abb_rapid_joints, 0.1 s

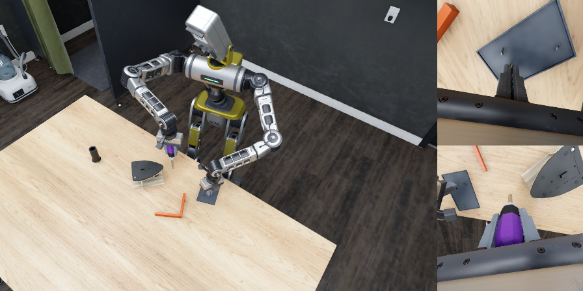R joints 106 20 -106 88 105 -80 54, 469 -58 1005, 0 1 -100, 18 -98 -1, 32. L joints 68 33 -90 82 75 -70 102, 486 147 800, 3 -10 -99, -78 62 -8, 2. Torso joints 433. Base. Camera 1326 433 2222, -62 -19 -76, -35 94 5
T_ROB_R: MoveAbsJ [105.7,20.1,-106.5,87.6,105.5,-79.8,53.9], vmax, fine, tool0;
T_ROB_R: g_MoveTo 31.8;
T_ROB_L: MoveAbsJ [67.5,33.4,-90.3,81.9,75.0,-69.7,101.9], vmax, fine, tool0;
T_ROB_L: g_MoveTo 1.8;
Set_torso [433.4];
Set_base [0.0,0.0,0.0];

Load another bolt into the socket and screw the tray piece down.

T_ROB_R: MoveAbsJ [105.8,20.2,-106.4,87.7,105.6,-79.9,53.9], vmax, fine, tool0;
T_ROB_R: g_MoveTo 0.3;
T_ROB_L: MoveAbsJ [63.5,36.2,-85.8,86.3,75.7,-61.8,109.7], vmax, fine, tool0;
T_ROB_L: g_MoveTo 2.8;
Set_base [-0.1,-0.1,0.0];
